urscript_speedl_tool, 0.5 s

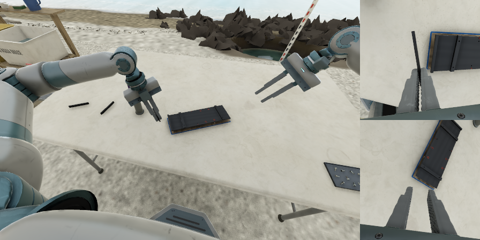R 343 381 449, -51 85 12, -50 -41 76, 30. L -100 461 400, 29 95 -8, 86 -22 46, 5. Base. Head 14 50. Camera 1321, 0 77 64, 100 0 0

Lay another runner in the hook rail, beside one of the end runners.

speedl(in_tool([0.106, 0.157, 0.102, -0.26, 0.11, -0.87]), a=5) # right
rq_move(195) # right
speedl(in_tool([-0.010, 0.209, 0.030, -0.43, -0.20, 0.70]), a=5) # left
rq_move(255) # left
set_base([0.000, 0.000, 0.000])
set_head([0.00, 0.00])
